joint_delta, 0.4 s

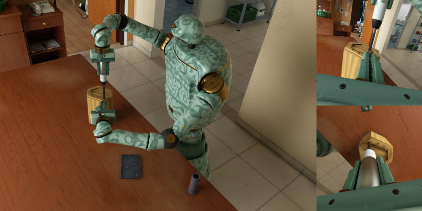R joints 124 23 -94 83 -110 121 -61, 516 -102 361, 0 0 -100, 98 -17 0, 31. L joints 64 18 -48 61 -72 92 -111, 552 3 249, -26 -97 1, -97 26 0, 3. Torso joints 280. Base. Camera 835 1080 1133, -38 -69 -62, -90 42 9

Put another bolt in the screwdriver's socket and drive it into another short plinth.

R567476484434521557429469 L495492500509499484511503 B500500500
